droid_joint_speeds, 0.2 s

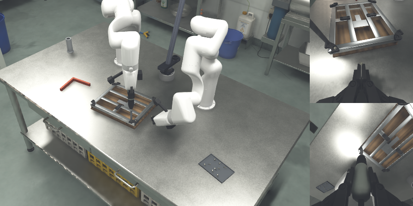R joints 43 34 6 68 -3 79 91, 489 135 1004, 0 0 -100, -67 -74 0, 31. L joints 19 14 -29 143 64 66 -155, 403 231 817, -7 -78 -62, -100 8 0, 2. Camera 1370 960 1989, -60 -46 -66, -63 78 3

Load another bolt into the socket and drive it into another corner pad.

[0.00, 0.00, 0.00, 0.05, 0.00, -0.05, 0.00, 1.00, 0.00, 0.00, 0.00, 0.00, 0.00, 0.00, 0.00, 1.00]
